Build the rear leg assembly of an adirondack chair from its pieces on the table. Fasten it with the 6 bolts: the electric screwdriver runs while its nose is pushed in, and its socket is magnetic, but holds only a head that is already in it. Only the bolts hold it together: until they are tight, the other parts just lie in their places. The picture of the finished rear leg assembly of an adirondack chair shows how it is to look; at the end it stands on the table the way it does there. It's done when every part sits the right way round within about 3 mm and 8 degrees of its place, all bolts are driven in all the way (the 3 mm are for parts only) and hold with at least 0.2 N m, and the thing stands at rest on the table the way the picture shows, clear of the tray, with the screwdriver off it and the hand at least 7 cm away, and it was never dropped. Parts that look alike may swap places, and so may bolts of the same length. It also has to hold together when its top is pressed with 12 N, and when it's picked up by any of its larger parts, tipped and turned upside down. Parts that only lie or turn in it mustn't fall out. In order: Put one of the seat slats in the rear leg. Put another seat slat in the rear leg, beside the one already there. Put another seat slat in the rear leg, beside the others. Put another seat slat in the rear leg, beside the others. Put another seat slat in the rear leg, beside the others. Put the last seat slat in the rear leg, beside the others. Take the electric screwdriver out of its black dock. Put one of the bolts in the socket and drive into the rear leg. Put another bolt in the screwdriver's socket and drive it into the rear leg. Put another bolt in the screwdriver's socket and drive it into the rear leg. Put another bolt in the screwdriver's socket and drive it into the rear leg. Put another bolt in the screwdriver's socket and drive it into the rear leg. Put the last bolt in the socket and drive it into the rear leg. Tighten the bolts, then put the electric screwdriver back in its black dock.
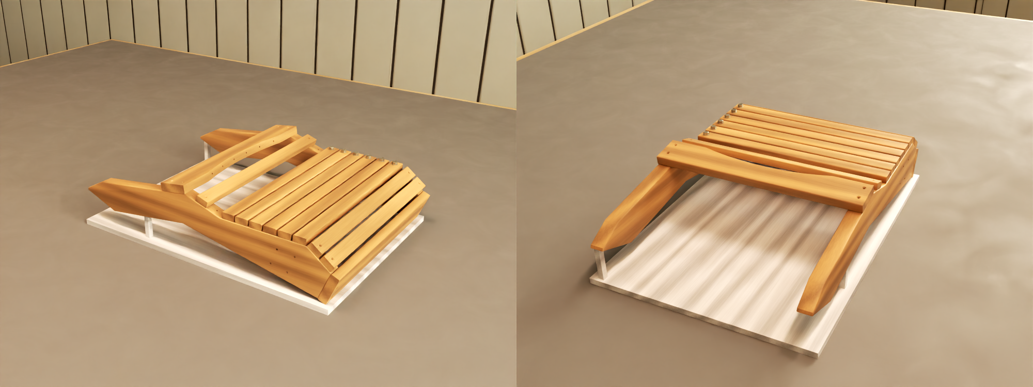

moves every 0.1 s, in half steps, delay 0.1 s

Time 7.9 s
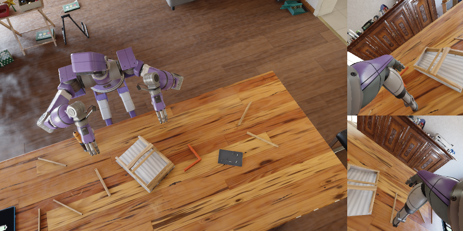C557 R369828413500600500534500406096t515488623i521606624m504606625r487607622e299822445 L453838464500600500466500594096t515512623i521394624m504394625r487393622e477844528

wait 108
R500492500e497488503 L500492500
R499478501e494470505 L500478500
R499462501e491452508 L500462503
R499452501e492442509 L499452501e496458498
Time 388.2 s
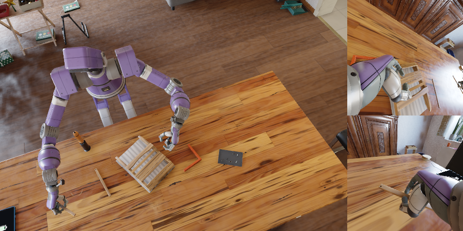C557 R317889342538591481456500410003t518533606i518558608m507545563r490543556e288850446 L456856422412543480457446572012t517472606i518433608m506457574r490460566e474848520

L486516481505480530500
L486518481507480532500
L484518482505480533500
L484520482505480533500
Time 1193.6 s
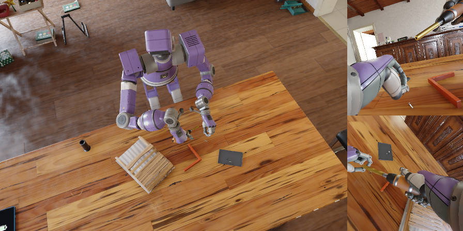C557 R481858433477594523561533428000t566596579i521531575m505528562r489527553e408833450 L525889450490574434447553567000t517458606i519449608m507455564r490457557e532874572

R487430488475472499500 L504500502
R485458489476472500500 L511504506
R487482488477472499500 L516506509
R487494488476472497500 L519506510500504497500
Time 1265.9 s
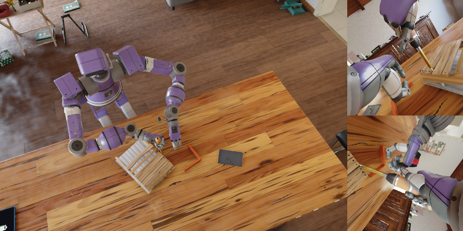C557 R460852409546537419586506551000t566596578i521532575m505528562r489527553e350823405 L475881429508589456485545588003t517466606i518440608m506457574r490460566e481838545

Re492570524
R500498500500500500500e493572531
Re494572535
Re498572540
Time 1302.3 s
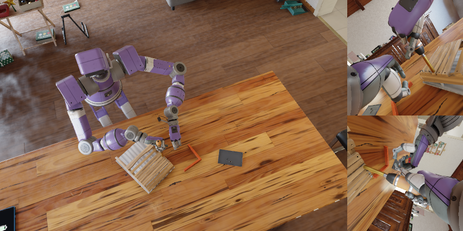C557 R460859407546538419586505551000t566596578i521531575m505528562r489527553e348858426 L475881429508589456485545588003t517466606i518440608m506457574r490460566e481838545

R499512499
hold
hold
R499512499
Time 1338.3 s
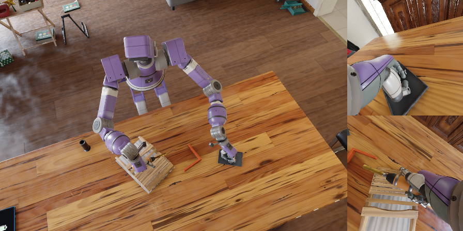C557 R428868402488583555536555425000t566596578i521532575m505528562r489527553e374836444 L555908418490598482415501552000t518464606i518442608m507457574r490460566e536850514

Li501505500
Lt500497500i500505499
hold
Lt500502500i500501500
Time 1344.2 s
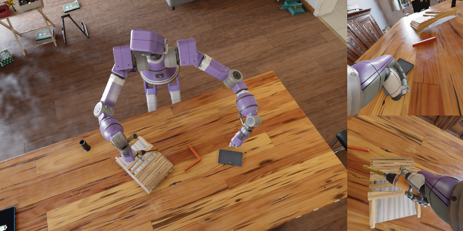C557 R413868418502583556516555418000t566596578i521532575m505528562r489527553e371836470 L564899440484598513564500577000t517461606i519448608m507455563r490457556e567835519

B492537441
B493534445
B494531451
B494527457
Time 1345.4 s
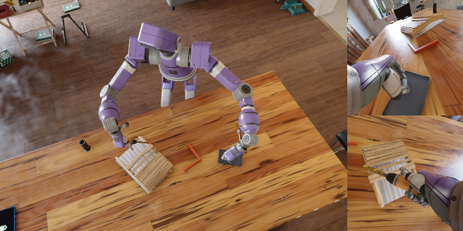C557 R402868438516583554494555417000t566596578i521532575m505528562r489527553e376836502 L553899420488598517582500558000t517461606i519448608m507455563r490457556e577835494

hold
hold
hold
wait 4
L500522500
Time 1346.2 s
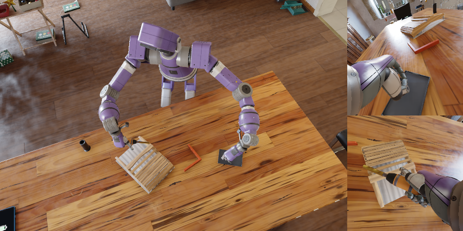C557 R402868438516583554494555417000t566596578i521532575m505528562r489527553e376836502 L553899420488598517582500558000t517461606i519448608m507455563r490457556e578835494

L500550500
L500550500
L500524500
hold
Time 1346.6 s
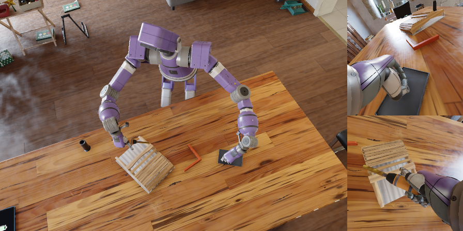C557 R402868438516583554494555417000t566596578i521532575m505528562r489527553e376836502 L553906420488598517582500558000t517461606i519448608m507455563r490457556e574838492

hold
hold
L500502500
L500506500
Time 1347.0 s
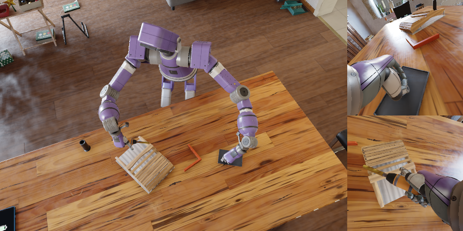C557 R402868438516583554494555417000t566596578i521532575m505528562r489527553e376836502 L553907420488598517582500558000t517461606i519448608m507455563r490457556e574838492

L500510500
L500512500
L500510500
L500506500
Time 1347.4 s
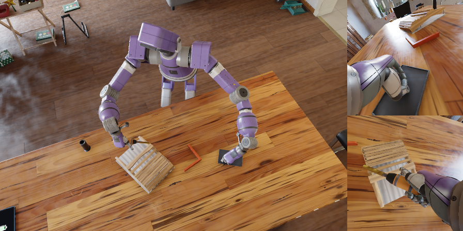C557 R402868438516583554494555417000t566596578i521532575m505528562r489527553e376836502 L553909420488598517582500558000t517461605i519448607m507455563r490457556e573839492

L500500500t500496499i501504498
hold
hold
hold
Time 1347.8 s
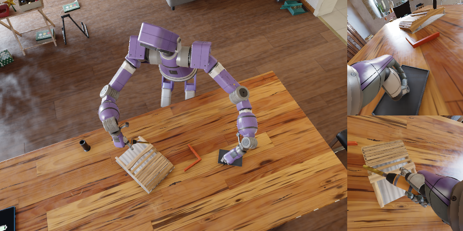C557 R402868438516583554494555417000t566596578i521532575m505528562r489527553e376836502 L553908420488598517582500558000t517460606i519448608m507455563r490457556e573839492

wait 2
Lt500497498i500504498
Lt500499499i500501499
Lt500501500i500499500
Lt500501500
Lt500502500i500498500
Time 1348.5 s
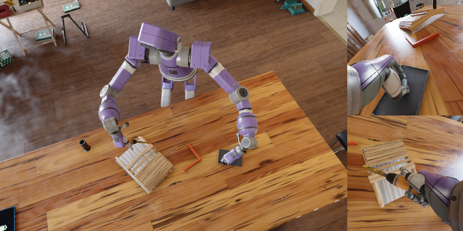C557 R402868438516583554494555417000t566596578i521532575m505528562r489527553e376836502 L553908420488598517582500558000t517461606i519448608m507455563r490457556e573839492

Lt500503500i500497500
Lt500504500i500496500
hold
hold
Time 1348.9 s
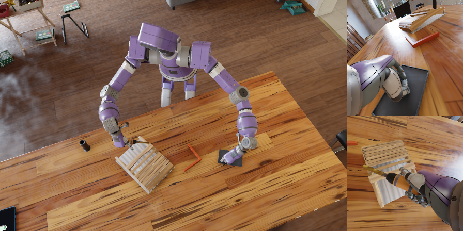C557 R402868438516583554494555417000t566596578i521532575m505528562r489527553e376836502 L553909420488598517582500558000t517464606i519444607m507455563r490457556e573839492

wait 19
R509500498 L500496500
R529504496 L500486500
R551510492 L500480500500498500500t500499500i499498500m500501504r500501503
R574514487 L503482500500494500500t500499501m500501506r500501505
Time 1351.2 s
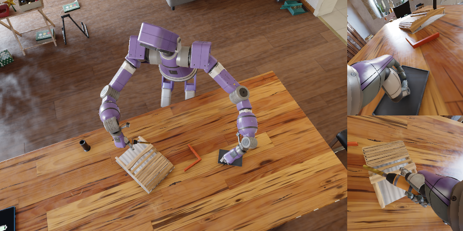C557 R404869438516583554494555417000t566596578i521532575m505528562r489527553e377836501 L553907420488598517582500558001t517465606i519443607m507455563r490457556e574839492

R589516482 L506488500500486500500m499500507r500501506
R596518481 L508492500500474500500m499500506r500501506
R594520483 L511496501500466500500m500500505r500501505
R597520483 L511498501500462500500t500501500r500501504
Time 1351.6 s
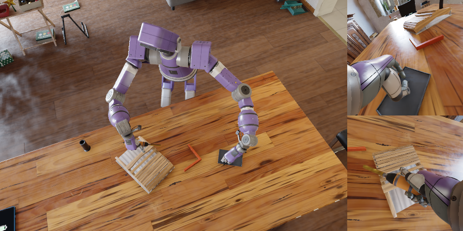C557 R421872435516583554494555417000t566596578i521532575m505528562r489527553e386839496 L554904420487598516575500566001t517464606i518441608m506456570r490459562e578837495

R596518481 L513500499499462501500m500500502
R597518480 L513500499499460501500m500500502
R597518480e553484469 L511500501500460500500
R596518481e544470469 L510498499500462500500
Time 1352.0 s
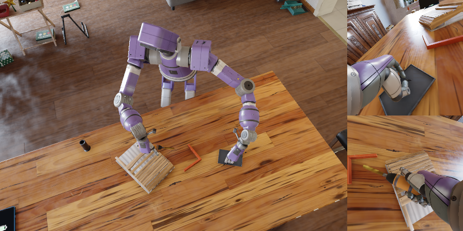C557 R444877431516582554494556417000t566596578i521532575m505528562r489527553e402840488 L556904419482598511552500586001t517465606i518441608m506457574r490460566e584833504

R585514484499502499500 L510498499500462500500
R567512488 L510500499500462500500
R543508491 L510500499500462500500
R520504495 L508500500500462500500
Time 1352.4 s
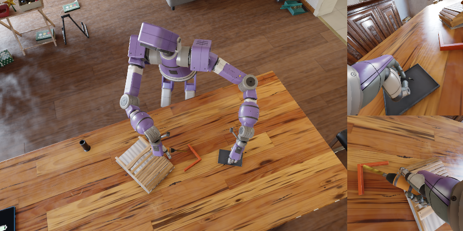C557 R460880428517582554494556417000t566596578i521532575m505528562r489527553e412836484 L558904419481598506527500596001t517465606i518441608m507457574r490460566e588829507

L511498501499460501500
L510498499499462501500
R500498500 L508500500500462500500
L510500499500460500500
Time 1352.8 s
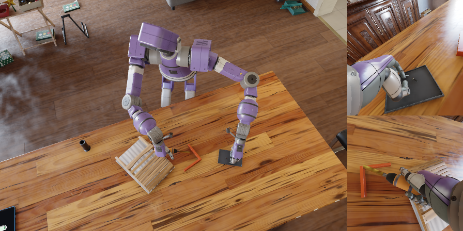C557 R461881427517582554494556417000t566596578i521532575m505528562r489527553e412837484 L560904419479598500503500600001t517465606i518441608m507457574r490460566e589827508

L511498498500462500500e501500504
L510498496500462500500
L510498499500460500500
L508500500500460500500
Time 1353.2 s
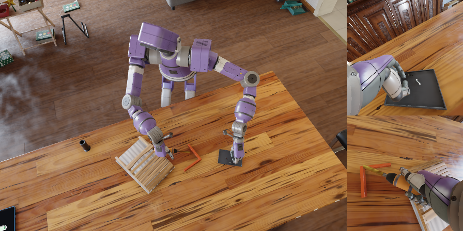C557 R461881427517583554494555417000t566596578i521532575m505528562r489527553e412836484 L563904418480598495476500597001t517465606i518441608m507457574r490460566e589827509

L510498499500460500500
L509500498500462500500
L510500499499462499500
L510500499499462499500
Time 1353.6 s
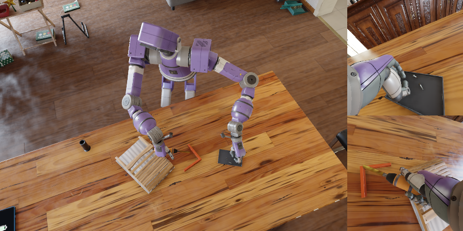C557 R461881427517582554494556417000t566596578i521532575m505528562r489527553e412836484 L565903418482598489447500585001t517465606i518441608m507457574r490460566e588831510

L510500499500460500500
L509500498500462500500
L507500499500460500500e484520485
L508498500501462499500
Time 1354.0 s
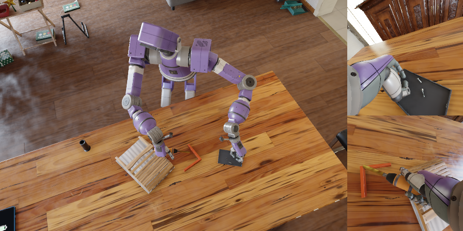C557 R461881427517582554494555417000t566596578i521532575m505528562r489527553e412836484 L567903417486598484426501567001t517465606i518441608m507457574r490460566e585836508

L510498499501462499500
L510500499500462500500
L507500499500462500500
L507500499500462500500
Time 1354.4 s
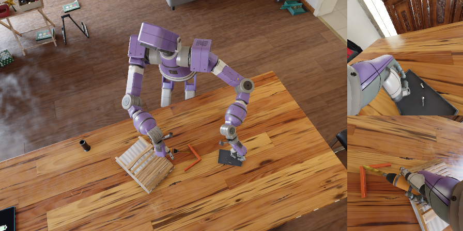C557 R461881427517582554494555417000t566596578i521532575m505528562r489527553e412836484 L569903417491598481410500544001t517465606i518441608m507457574r490460566e581840505

L507500499501462499500
L509500498501462499500
L509500498500462500500
L509500498500462500500
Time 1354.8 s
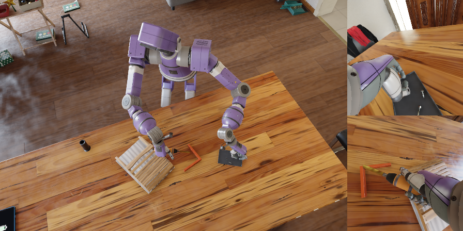C557 R461881427517583554494555417000t566596578i521532575m505528562r489527553e412836484 L571903417496598480402500518001t517465606i518441608m507457574r490460566e575845500

L509500498500462497500
L510500496500460497500
L510500496500462500500e471506470
L509498498500462500500
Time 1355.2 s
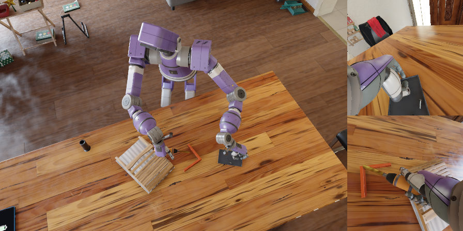C557 R461881427517583554494555417000t566596578i521532575m505528562r489527553e412837484 L573903416503598479400501491001t517465606i518441608m507457574r490460566e569848495

L507498499500464500500
L506500500500472500500
L506500500500480500500
L503500500
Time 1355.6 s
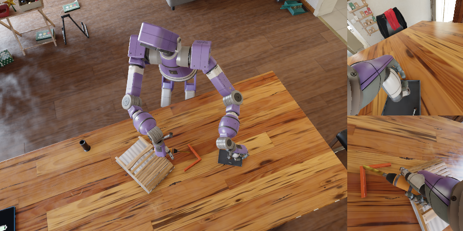C557 R461881427517582554494555417000t566596578i521532575m505528562r489527553e412837484 L575903416507598480405500468001t517465606i518441608m507457574r490460566e564848490

hold
hold
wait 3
B501497502
B503492505
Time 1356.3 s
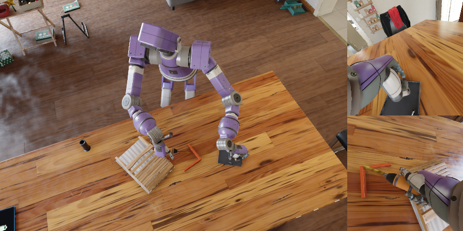C557 R461881427517582554494556417000t566596578i521532575m505528562r489527553e412837484 L575903416507598480406500466001t517465606i518441608m507457574r490460566e563848490

B506487509
B508482512
B510477515
B512473517
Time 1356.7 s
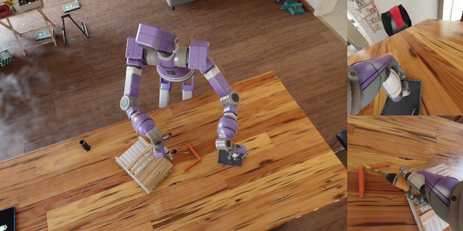C557 R459881426516583554495555417000t566596578i521532575m505528562r489527553e409837481 L573903417507598481407500464001t517465606i518441608m507457574r490460566e560848491

B513469519
B515467521
B516464524
B517463525
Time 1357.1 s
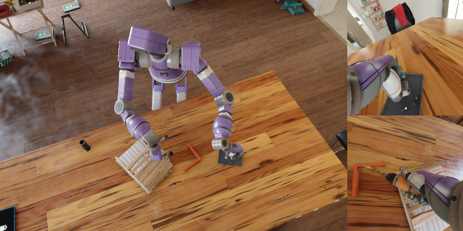C557 R454881422513583555500555417000t566596578i521532575m505528562r489527553e400837474 L568903419508598481409500459001t517465606i518441608m507457574r490460566e551848492

B517461526
B518461526
B517462525
B516463524
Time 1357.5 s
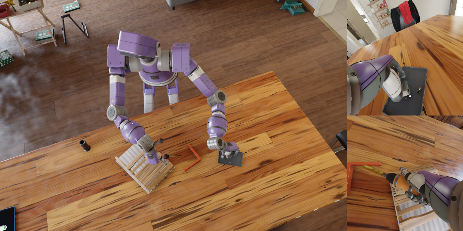C557 R447881416509582556506556417000t566596578i521532575m505528562r489527553e390837465 L561903422510598482412500453001t517465606i518441608m507457574r490460566e539848493

B515465523
B514468521
B513471518
B511475516
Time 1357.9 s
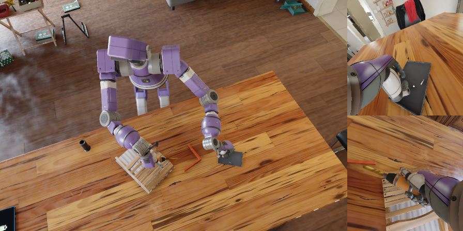C557 R441881410505582556512556418000t566596578i521532575m505528562r489527553e380837453 L554903424511598482416500446001t517465606i518441608m507457574r490460566e526848494

B509480513
B506485510
B504490506
B502496503
